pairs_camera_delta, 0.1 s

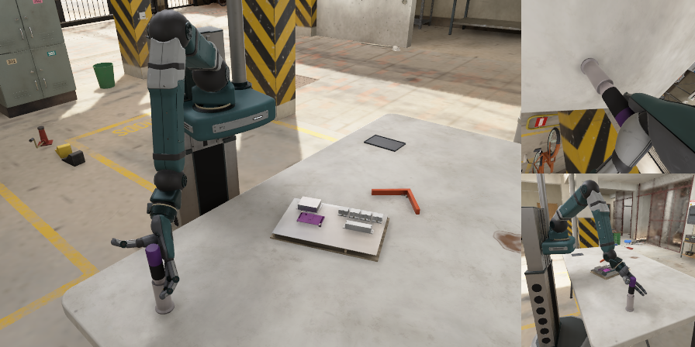R -287 226 1003, -67 59 -46, 69 72 -7, 96, tips 15 -36 106, 21 130 107, 4 130 108. Base. Camera 815, -4 -88 -48

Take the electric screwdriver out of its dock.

position x=-3 y=+2 z=-1 thumb thumb_x=+0 thumb_y=+0 thumb_z=+0 index index_x=+0 index_y=+0 index_z=+0 middle middle_x=+0 middle_y=+0 middle_z=+0 | base forward=+0 left=+0 turn_left=+0.0
